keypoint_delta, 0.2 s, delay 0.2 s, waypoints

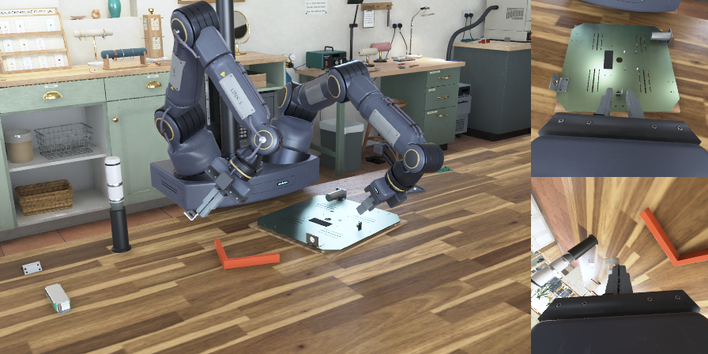R -155 496 1286, -67 73 -7, 69 59 -42, 1. L 242 530 1377, -46 72 52, 76 2 65, 25. Base. Camera 614, -1 31 95, 100 2 0

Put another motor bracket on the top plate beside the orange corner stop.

R531505529500492456496488468 L488472498508510489520502519 B500500500
